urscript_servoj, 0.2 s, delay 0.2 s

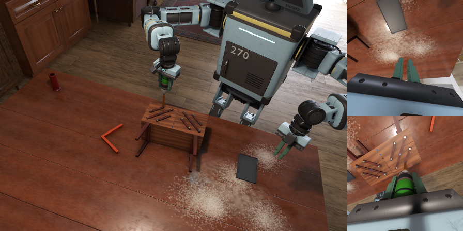R joints 93 48 -80 108 -93 96 51, 433 -233 294, 0 -1 -100, 14 -99 1, 37. L joints 104 74 -104 127 -109 67 -133, 406 328 252, 34 -5 -94, 17 98 1, 12. Torso joints 512. Base. Camera 1142 270 1019, -59 -36 -73, -60 79 9
servoj([1.6175, 0.8399, -1.4039, 1.8887, -1.6147, 1.6782, 0.8976]) # right
rq_move(169) # right
servoj([1.8104, 1.2914, -1.8205, 2.2092, -1.9091, 1.1708, -2.3250]) # left
rq_move(227) # left
set_torso([0.512])
set_base([0.000, 0.000, 0.0000])

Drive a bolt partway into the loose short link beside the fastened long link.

servoj([1.6323, 0.8419, -1.4229, 1.8847, -1.6059, 1.6670, 0.7115]) # right
rq_move(255) # right
servoj([1.8111, 1.2926, -1.8201, 2.2106, -1.9099, 1.1707, -2.3244]) # left
